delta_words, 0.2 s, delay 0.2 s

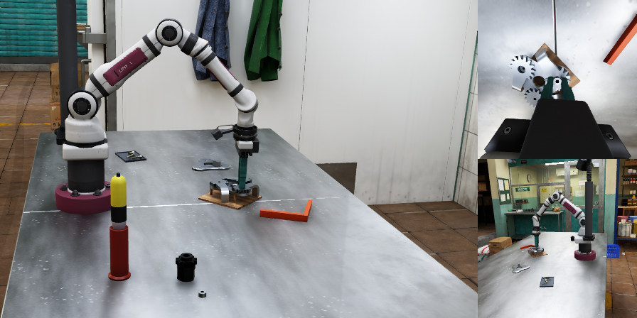R 32 568 1715, -1 100 8, 13 8 -99, 16. Camera 1391, 1 28 96, 100 -4 0

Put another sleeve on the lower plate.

R down 1 away 1 tipnear 4 tipright 1 close 8
